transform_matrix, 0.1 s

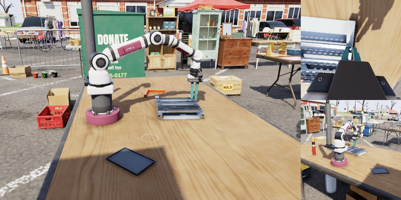R 530 126 41, -1 0 -100, 99 -15 -1, 12. Camera 49 -1078 455, 17 93 -32, 98 -18 0
matrix: 0.155 0.988 -0.011 0.530 0.988 -0.155 -0.002 0.126 -0.004 -0.010 -1.000 0.041; gripper: 0.012

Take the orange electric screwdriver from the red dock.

matrix: 0.155 0.988 -0.011 0.530 0.988 -0.155 -0.002 0.126 -0.004 -0.010 -1.000 0.043
